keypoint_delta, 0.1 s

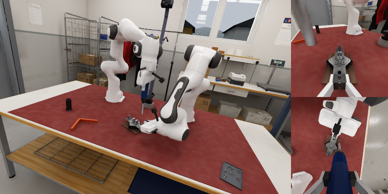R 31 240 806, 0 100 1, -38 1 -92, 34. L 73 479 819, -71 22 67, 69 0 72, 3. Camera 576, 5 35 94, 99 -13 0

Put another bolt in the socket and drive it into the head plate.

R505477479493500490506500506 L529478473514522505497522488
